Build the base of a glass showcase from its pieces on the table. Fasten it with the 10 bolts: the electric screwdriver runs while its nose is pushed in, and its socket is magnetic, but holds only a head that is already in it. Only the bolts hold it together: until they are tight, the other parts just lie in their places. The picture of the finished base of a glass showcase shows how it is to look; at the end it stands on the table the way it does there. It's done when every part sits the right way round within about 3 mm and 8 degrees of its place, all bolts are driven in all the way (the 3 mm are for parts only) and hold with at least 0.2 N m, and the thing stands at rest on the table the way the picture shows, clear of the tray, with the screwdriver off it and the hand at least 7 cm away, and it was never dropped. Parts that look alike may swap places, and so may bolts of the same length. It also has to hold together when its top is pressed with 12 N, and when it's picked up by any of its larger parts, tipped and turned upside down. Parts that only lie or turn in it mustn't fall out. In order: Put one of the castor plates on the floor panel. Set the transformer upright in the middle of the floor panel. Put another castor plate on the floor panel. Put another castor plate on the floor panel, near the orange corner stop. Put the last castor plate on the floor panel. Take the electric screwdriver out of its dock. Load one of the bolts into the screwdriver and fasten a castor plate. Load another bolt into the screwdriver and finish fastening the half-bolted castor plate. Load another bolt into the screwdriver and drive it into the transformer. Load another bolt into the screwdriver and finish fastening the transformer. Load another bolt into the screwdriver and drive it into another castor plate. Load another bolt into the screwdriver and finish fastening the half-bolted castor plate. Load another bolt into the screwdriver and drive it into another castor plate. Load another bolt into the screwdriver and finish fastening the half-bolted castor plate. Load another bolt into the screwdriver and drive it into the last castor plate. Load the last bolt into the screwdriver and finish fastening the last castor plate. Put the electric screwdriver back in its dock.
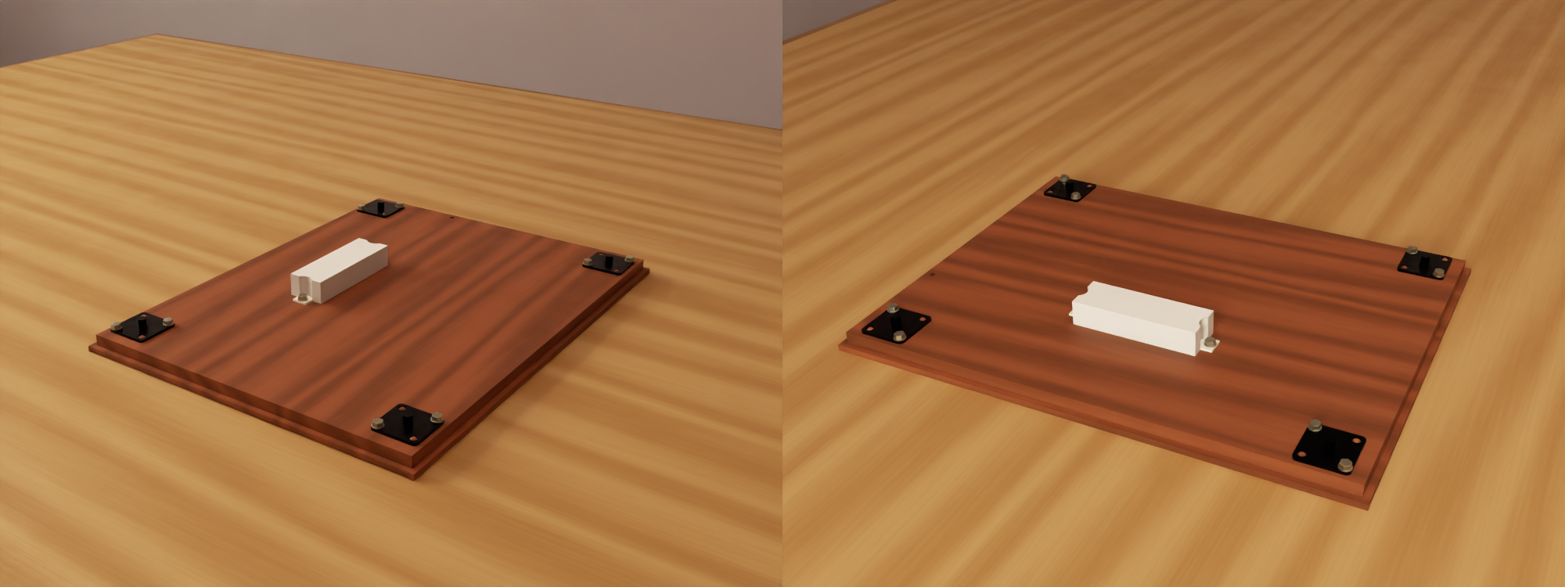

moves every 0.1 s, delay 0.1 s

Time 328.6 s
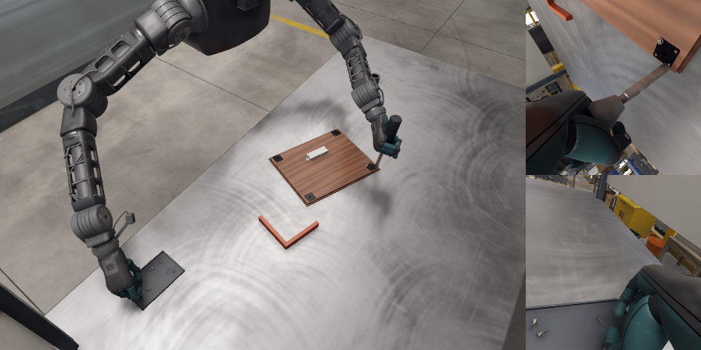C550 R416737348526596507525500403006t518532607i518562608m506544574r490540566e375659449 L610711447586527456551467579000t536437603i520465573m505466572r491470568e577684576

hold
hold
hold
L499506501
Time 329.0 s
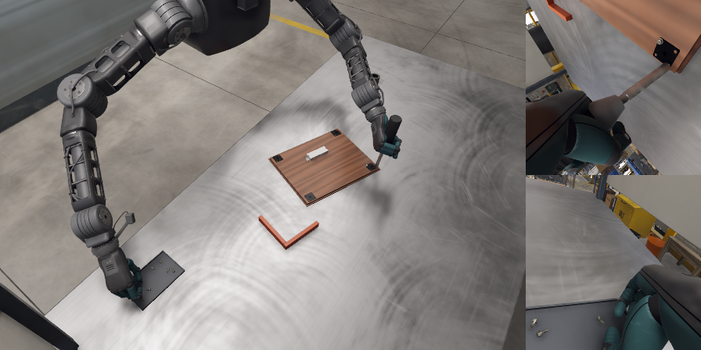C550 R416737348526596507525500403006t518532607i518562608m506544574r490540566e375659449 L610711447586527456551467579000t536437603i520465573m505466572r491470568e577684576

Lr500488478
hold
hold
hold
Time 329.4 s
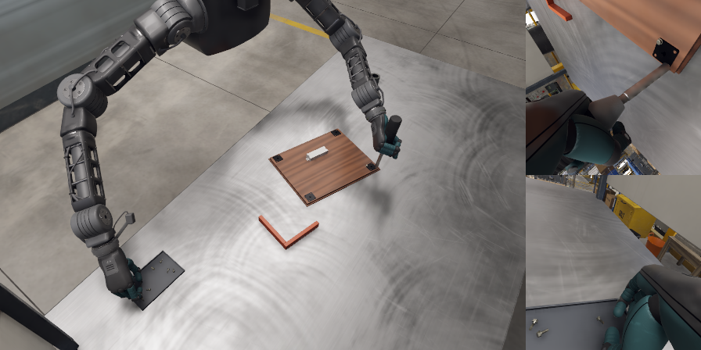C550 R416737348526596507525500403006t518532607i518562608m506544574r490540566e375659449 L610711447586527456551467579000t536437603i520465573m505466572r491470568e577684576

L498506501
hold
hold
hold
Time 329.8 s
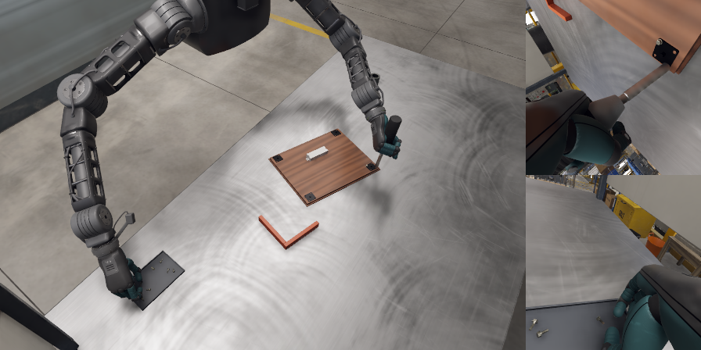C550 R416737348526596507525500403006t518532607i518562608m506544574r490540566e375659449 L610711447586527456551467579000t536437603i520465573m505466572r491470568e577684576

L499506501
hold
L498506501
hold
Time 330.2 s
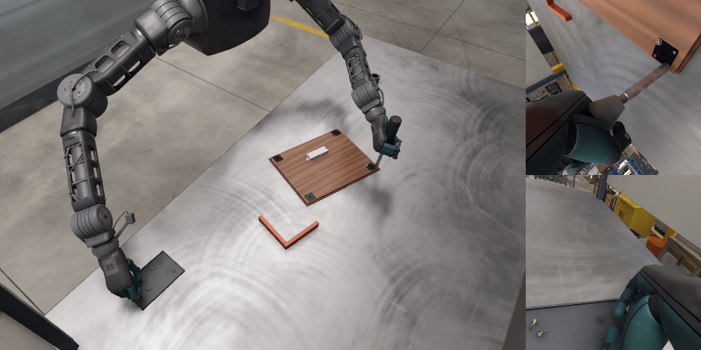C550 R416737348526596507525500403006t518532607i518562608m506544574r490540566e375659449 L610712447586527456551467579000t536437603i520465573m505466572r491470568e577684576

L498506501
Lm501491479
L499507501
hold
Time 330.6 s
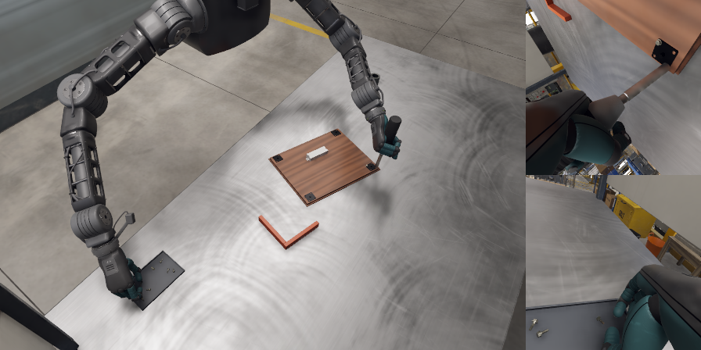C550 R416737348526596507525500403006t518532607i518562608m506544574r490540566e375659449 L610712447586527456551467579000t536437603i520465573m505466572r491470568e577684576

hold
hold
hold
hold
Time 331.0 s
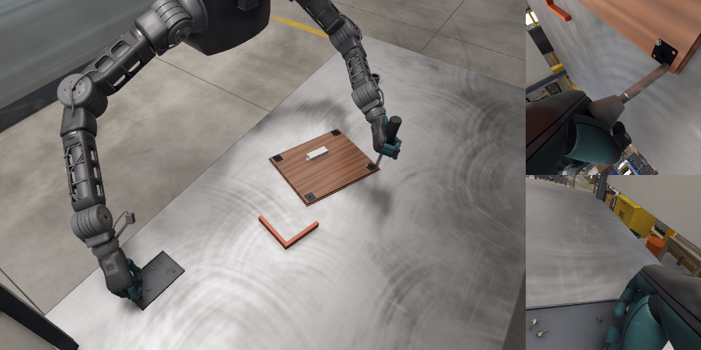C550 R416737348526596507525500403006t518532607i518562608m506544574r490540566e375659449 L610712447585527456551467579000t536437603i520465573m506466572r491470568e577684576

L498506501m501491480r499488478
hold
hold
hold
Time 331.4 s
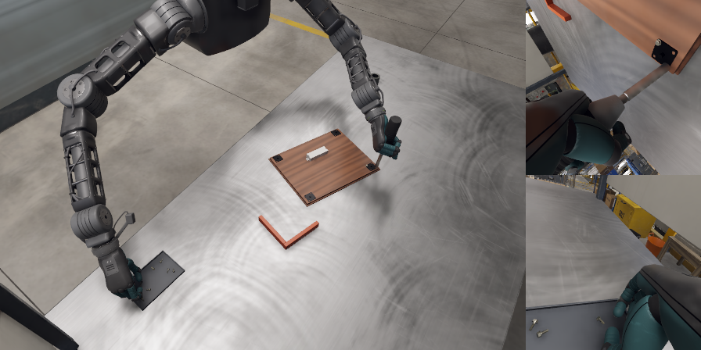C550 R416737348526596507525500403006t518532607i518562608m506544574r490540566e375659449 L610712447586527456551467579000t536437603i520465573m506466572r491470568e577684576

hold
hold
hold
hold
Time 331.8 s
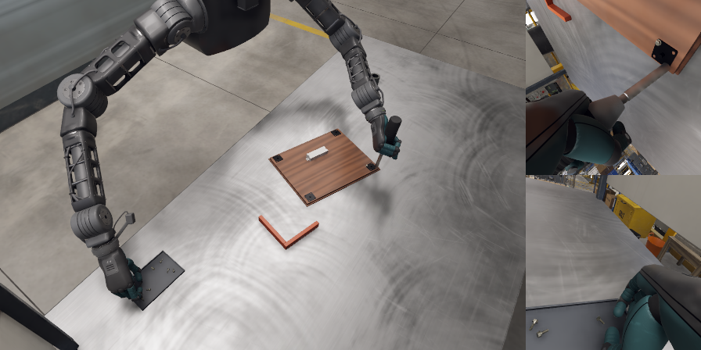C550 R416737348526596507525500403006t518532607i518562608m506544574r490540566e375659449 L610712447585527456551467579000t536437603i520465573m506466572r491470568e577684576

hold
R501501499500502501500t500502499i500499499 Lm500491480
R505504498500505501500t500504498i500496498m500500498r500500498
R508507497500506500500t500505498m500500497r500500497e504494493
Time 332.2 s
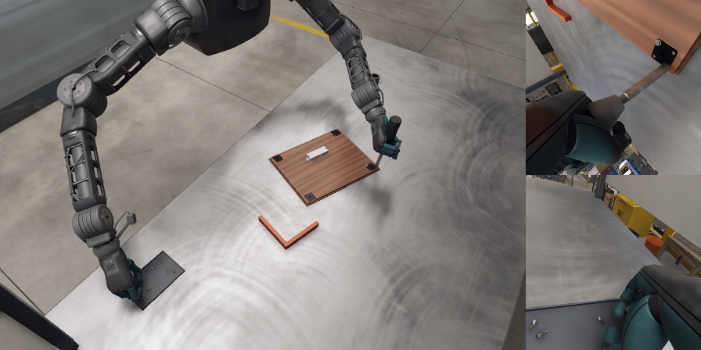C550 R417737348525597506523500403005t518532606i518562607m506544574r490540566e375658449 L610712447585527456551467579000t536437603i520465573m505466572r491470568e577684576

R508510496500506500500t501504498i501496499m500500497r500500497
R505510496500505500500t500503499m500500497r500500497
R503507498500503500500i500498500m500500497r500500497
R501506501t500502500i500498500m500500497r500500497
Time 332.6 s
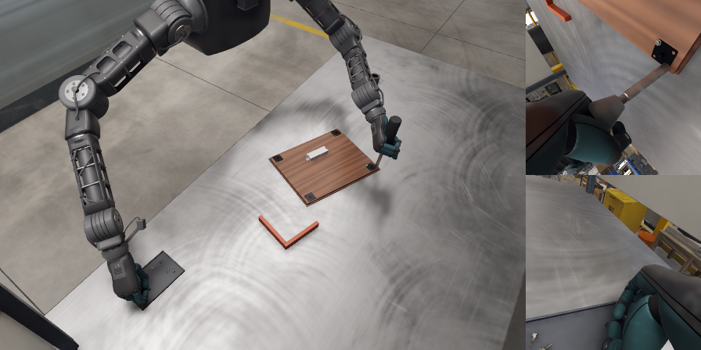C550 R420741347526596505516500401000t518538604i519557606m506544570r490540562e377658446 L610712447585527456551467579000t536437603i520465573m505466572r491470568e577684576

R499506502t499497502i499502502m500500505r500500505
R499506502
hold
Rt500497502r500500501
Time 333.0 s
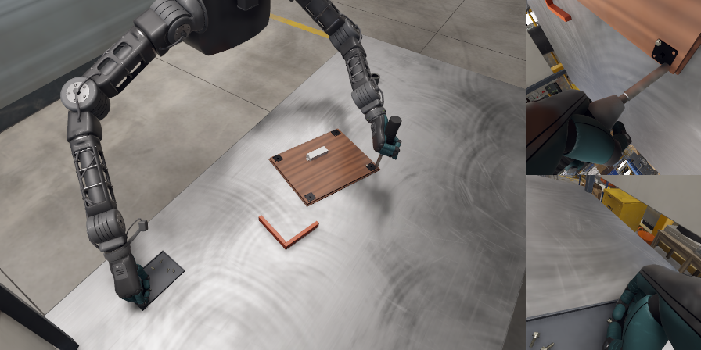C550 R420743347526597504515500401000t517537605i519557607m506543573r490540566e378659447 L610712447585527456551467579000t536437603i520465573m505466572r491470568e577684576

Rt500497502i499503502
hold
Rt500496502
Rt500496503i499503502
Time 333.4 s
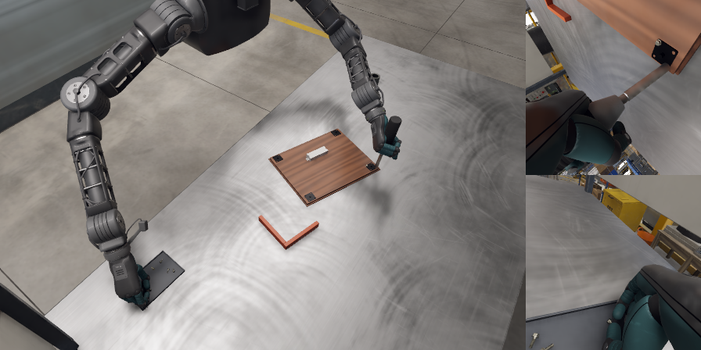C550 R420742346526597504515500401000t518536605i518558607m506543574r490540566e378659447 L609712447585527456551467579000t536437603i520465573m505466572r491470568e577684576

Li501493479
hold
Lm501491480
Ri499502502
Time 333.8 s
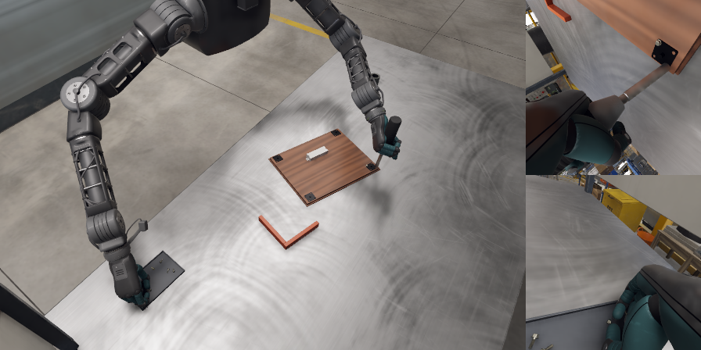C550 R420742346526597504515500401001t518535606i518559608m506544574r490540566e378659447 L609712447585527456552467579000t536437603i519465573m505466572r491470568e577684576

hold
hold
Rt499496503
Rt499503501i500496501
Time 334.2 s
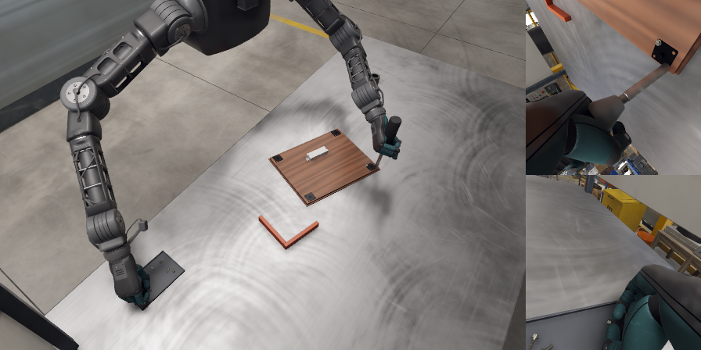C550 R420742346526597504515500401001t518535606i518559608m506544574r490540566e378659447 L609712447585527456552467579000t536437603i519465573m506466572r491470568e577684576

Ri501495500
Rt500504500i501494500
Ri501495499
hold
Rt500501500i500498500
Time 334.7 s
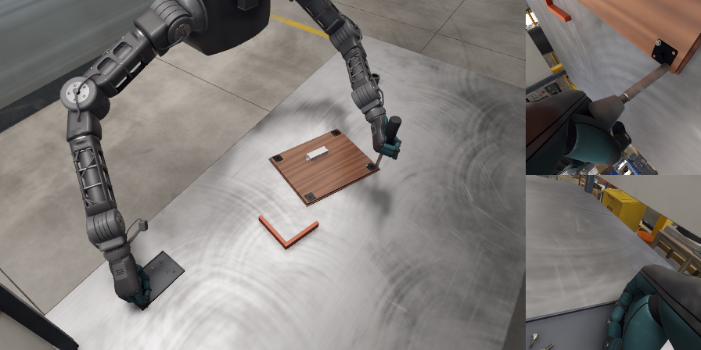C550 R420742346526597504515500401000t518539606i519553608m506544574r490540566e378659447 L609712447585527456551467579000t536437603i519465573m506466572r491470568e577684576

Rt500499500
Rt500501498i500496498m500500498r500500497 Li502493479r500488479
R499504503t501503498i501495497m500500497
R499501503i501496498m500500497r500500497
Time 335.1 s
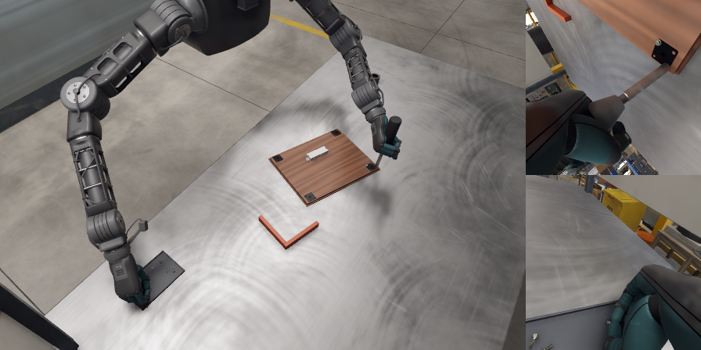C550 R421742346526597504515500401000t518538605i519552607m506543573r490540565e378659447 L610712447585527456551467579000t536437603i519465573m506466572r491470568e577684576

R500498503i501496498m500500497r500500497
R500494502m500500497r500500497
R499490500t500505498i500496498m500500497r500500497 L498507501
R498487499m500500497r500501497 Lr499488479
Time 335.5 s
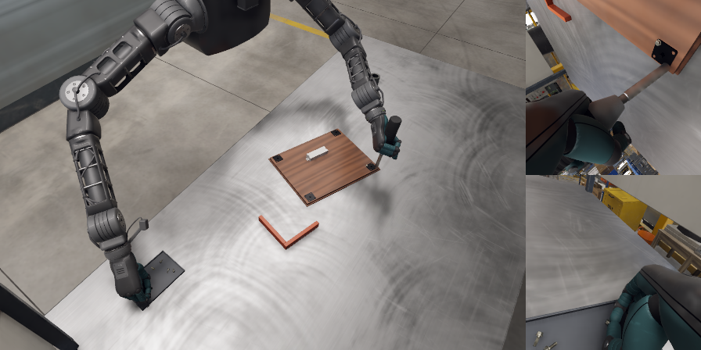C550 R421742347526597504515500401000t518538605i520551607m506544569r490540561e377657446 L610712447585527456551467579000t536437603i520465573m506466572r491470568e577684576

R499488500m500500497
R500493500i501495497m500500497r500501498 Lm501490481
Rm500500497r500501498
Rm500501498
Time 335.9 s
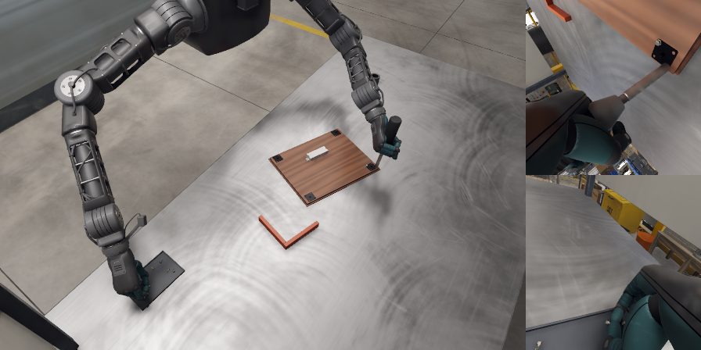C550 R421737347526597504515500401000t518538606i519551607m506544565r490541558e376654446 L609712447585527456552467579000t536437603i520465573m506466572r491470568e577684576

Rm500501498r500501499
Rr500501499
hold
hold
Lm500491481
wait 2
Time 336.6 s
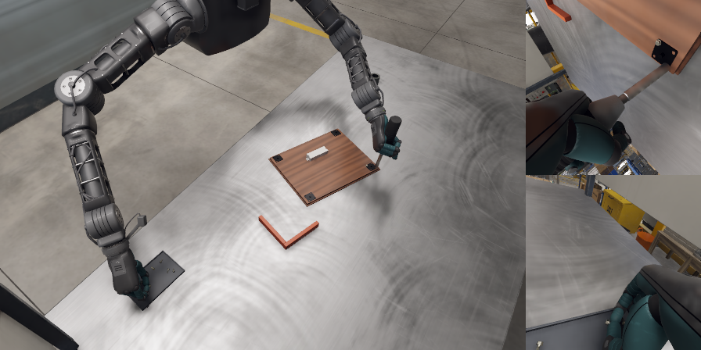C550 R421737347526597504515500401000t518538606i519551607m506545563r490543556e376654446 L610712447585527456552467579000t536437603i520465573m506466572r491470568e577684576

hold
hold
hold
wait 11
R499499500
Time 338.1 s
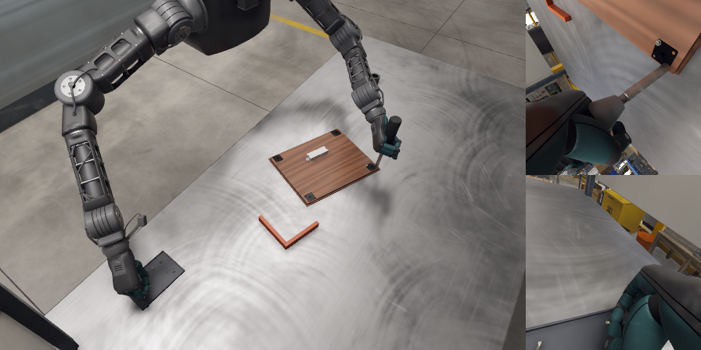C550 R421737347526597504515500401000t518538606i519551607m506545563r490543556e376654446 L610712447585527456552467579000t536437603i520465573m505466572r491470568e577684576

R499497501
R501495502500500499500 L498506502m501491481
R506491506501498497500 L498505502
R513488510501496495500 L498503502
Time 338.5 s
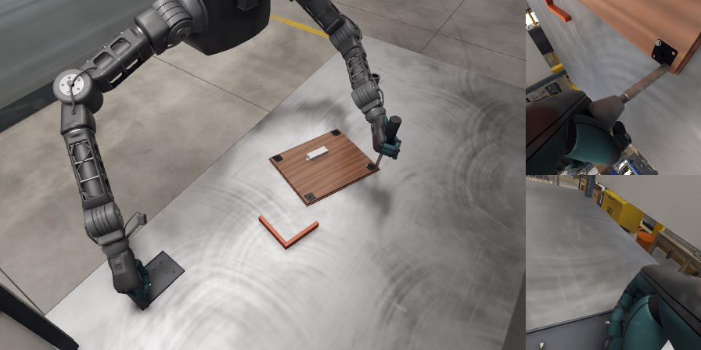C550 R422736348527596505516500401000t518538606i519551607m506545563r490543556e375653446 L609712447585527456551467579000t536437603i520465573m505466572r491470568e577684576

R521486516502495492500e492501509 L498502500500500499500
R529485521502493489500 L499501499501500499500
R534486526503492487500 L498501497503500498500
R537488528504491487500e496517514 L498500495505500497500
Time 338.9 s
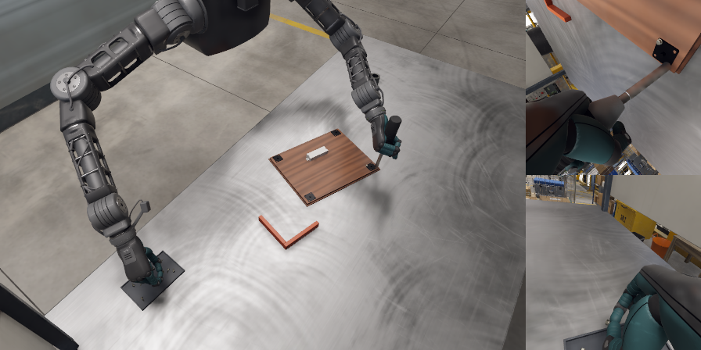C550 R432729355538592510524500403000t518538606i519551607m506545563r490543556e372654450 L609711447586527456551466579000t536437603i520465573m506466572r491470568e577684576

R538489529504491486500 L497501492508500497500
R540488529504491486500e501517511 L496502490510499496500
R540488529505491486500 L495503489511500496500
R540489529506491486500 L495504488513500495500
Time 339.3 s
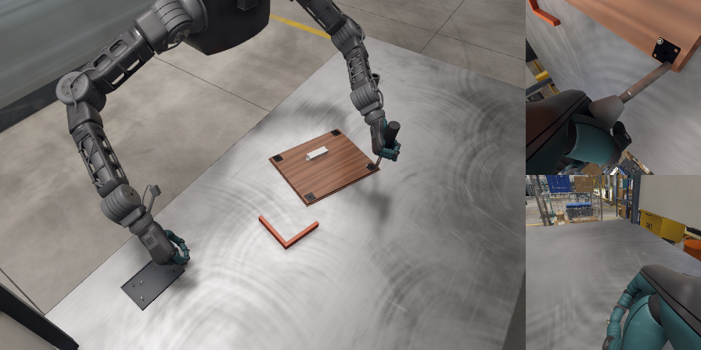C550 R449724368553582521537500407000t518538606i519551607m506545563r490543556e371661455 L608711443587528460549453574000t536437603i520465573m506466572r491470568e578681570

R540491529506491486500e507519505 L495503487513500495500
R540492530506491487500 L495502487513500496500
R541492529507491487500 L496499489511500497500
R542491529507491487500 L496494491508500497500
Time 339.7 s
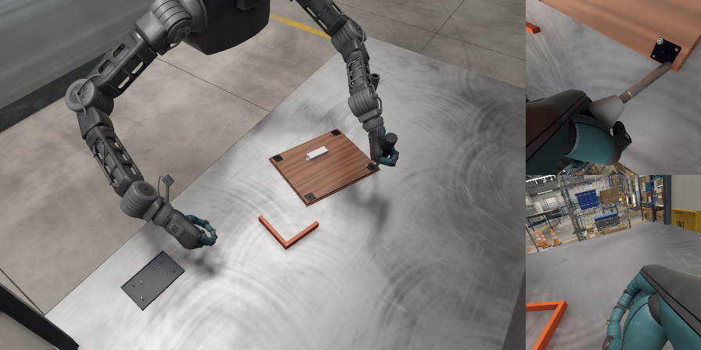C550 R467720381564568535548500412000t518538606i519551607m506545563r490543556e374668458 L606713438589529465546437563000t537437603i520465573m506466572r491470568e576676559

R543490528508491487500 L495488493506500499500
R542490528508491488500e516517497 L493485496503500500500
R540491528508490488500 L490479498500499501500
R538492528509490488500t500504498 L487475500497499502500
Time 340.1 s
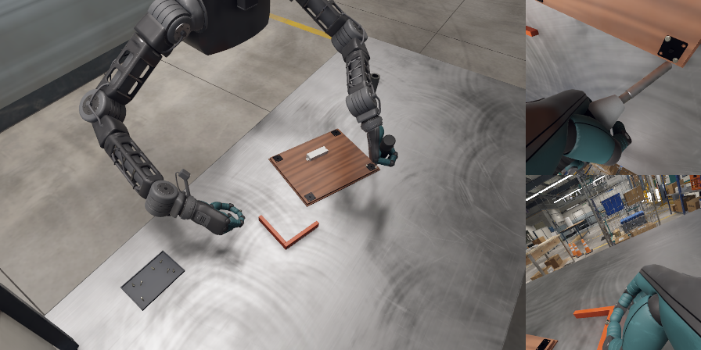C550 R485715394569551551560499420000t518538606i519551607m506545563r490543556e380677458 L604709436590529467544432559000t537437603i520465573m506466572r491470568e575673553

R538492529510491489500 L483472502495499502500
R540490529510492489500 L481472503494499503500
R542489529510491489500e525518498 L478470501493499503500
R543490528510491490500 L477469500492499503500
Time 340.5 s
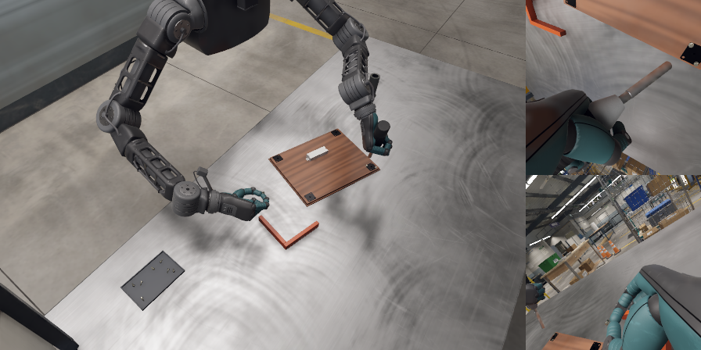C550 R501710407568531566570499428000t518538606i519551607m506545563r490543556e390685458 L596697437589529466545438564000t537437603i520465573m506466572r491470568e577673555

R543491527510491490500 L476469500492499503500
R542493528511491490500 L475470502492499503500
R543495528511491491500 L476471503492499503500
R544494528511491491500 L476471503492499503500
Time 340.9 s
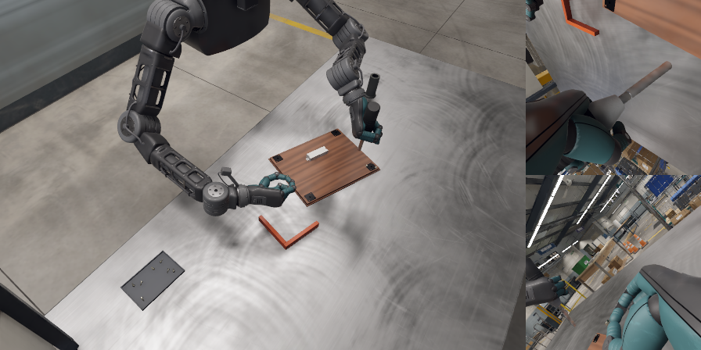C550 R519706419561510578579499439000t518538606i519551607m506545563r490543556e403693457 L585684437589528463546448572000t537437603i520465573m506466572r491470568e577673555

R545493528512491492500e541512502 L476470502492499502500
R545494528512492492500 L475470502492499502500m500491480
R543494529511492493500 L477471502493499503500
R541493531511492494500 L479474502493499503500
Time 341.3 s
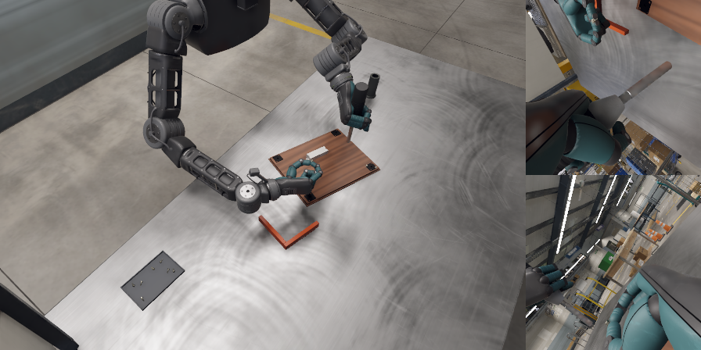C550 R538703432551490586586498449000t518538606i519551607m506545563r490543556e421699458 L575672438589525461546458578000t537437603i520465573m505466572r491470568e576673554

R535492529509494495500 L483477501494499502500
R528492528506496497500 L486482500495499502500
R518492523503498498500e510503505 L489487499
R512492518 L492492499498500501500
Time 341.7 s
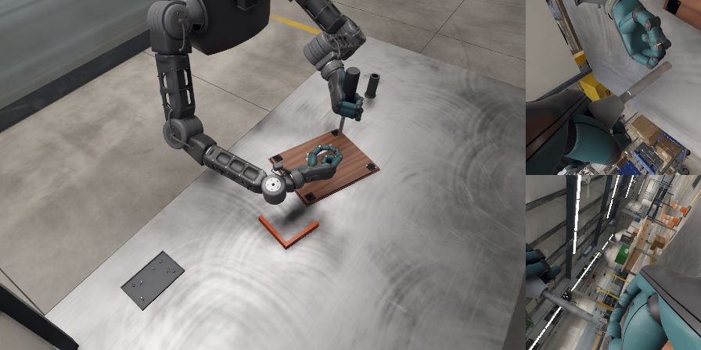C550 R551699444542477588590498457000t518538606i519551607m506545563r490543556e435702462 L568663439589524460546466582000t537437603i520465573m505466572r491470568e574673551

R507494512 L495495499
R504496508 L498498500
Li501492479
hold
